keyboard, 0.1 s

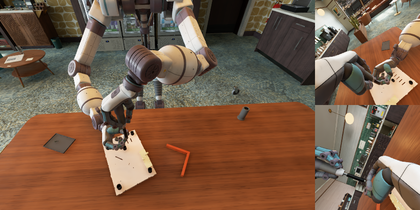R -144 551 365, 96 -21 -20, -19 7 -98, 0, tips 24 51 133, 28 67 135, 9 56 79. L -145 422 361, 7 100 -3, 95 -5 31, 17, tips 23 -38 152, 34 -81 154, 8 -70 152. Base. Camera 1487, -1 68 73, 100 2 0

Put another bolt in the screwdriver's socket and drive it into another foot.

L> f1 x15
